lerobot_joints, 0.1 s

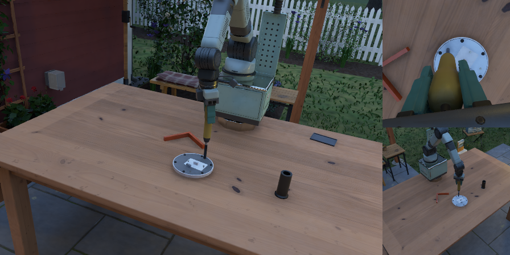R joints 4 35 4 108 7 41 51, 446 -12 200, -8 12 -99, 84 54 0, 35. Camera 1514 310 696, -84 -31 -44, -38 92 8
{"j1.pos": 3.7, "j2.pos": 34.9, "j3.pos": 3.5, "j4.pos": 108.4, "j5.pos": 7.1, "j6.pos": 41.5, "j7.pos": 51.2, "grip.pos": 37}

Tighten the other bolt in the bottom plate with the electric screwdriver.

{"j1.pos": 3.9, "j2.pos": 35.3, "j3.pos": 3.5, "j4.pos": 108.8, "j5.pos": 7.1, "j6.pos": 40.6, "j7.pos": 51.0, "grip.pos": 26}
